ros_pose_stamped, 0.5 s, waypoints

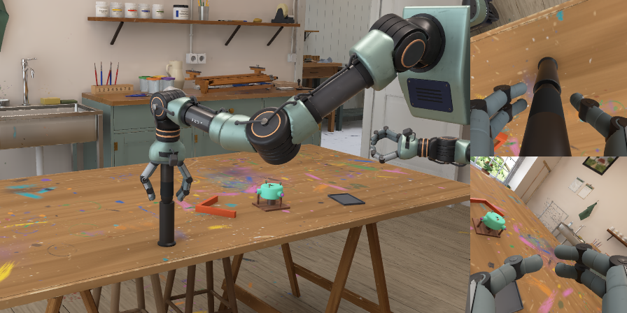R 508 -197 198, 82 56 -3, 42 -58 69, 12, tips 0 -15 130, 12 14 131, -12 14 131. L 516 540 133, 11 -3 -99, 35 94 1, 54, tips 0 36 145, 12 -35 146, -12 -35 146. Base. Camera -784 1254 553, 80 -57 -21, -58 -82 3
right_pose: {position: {x: 0.5075, y: -0.1970, z: 0.1976}, orientation: {x: 0.557, y: 0.453, z: 0.694, w: 0.058}}
right_gripper: {position: 0.0124}
right_thumb: {thumb_x: 0.0000, thumb_y: -0.0151, thumb_z: 0.1296}
right_index: {index_x: 0.0115, index_y: 0.0145, index_z: 0.1307}
right_middle: {middle_x: -0.0115, middle_y: 0.0144, middle_z: 0.1311}
left_pose: {position: {x: 0.5159, y: 0.5395, z: 0.1332}, orientation: {x: 0.176, y: 0.983, z: -0.007, w: 0.059}}
left_gripper: {position: 0.0536}
left_thumb: {thumb_x: 0.0000, thumb_y: 0.0358, thumb_z: 0.1451}
left_index: {index_x: 0.0115, index_y: -0.0348, index_z: 0.1461}
left_middle: {middle_x: -0.0115, middle_y: -0.0349, middle_z: 0.1465}
base: {forward: 0.0000, left: 0.0000, turn_left: 0.000}

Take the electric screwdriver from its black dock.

right_pose: {position: {x: 0.5079, y: -0.1967, z: 0.1975}, orientation: {x: 0.557, y: 0.453, z: 0.694, w: 0.058}}
right_thumb: {thumb_x: 0.0000, thumb_y: -0.0151, thumb_z: 0.1297}
right_index: {index_x: 0.0115, index_y: 0.0148, index_z: 0.1307}
right_middle: {middle_x: -0.0115, middle_y: 0.0145, middle_z: 0.1310}
left_pose: {position: {x: 0.5158, y: 0.5402, z: 0.1310}, orientation: {x: 0.176, y: 0.983, z: -0.008, w: 0.058}}
left_gripper: {position: 0.0170}
left_thumb: {thumb_x: 0.0000, thumb_y: 0.0161, thumb_z: 0.1452}
left_index: {index_x: 0.0115, index_y: -0.0157, index_z: 0.1462}
left_middle: {middle_x: -0.0115, middle_y: -0.0141, middle_z: 0.1466}
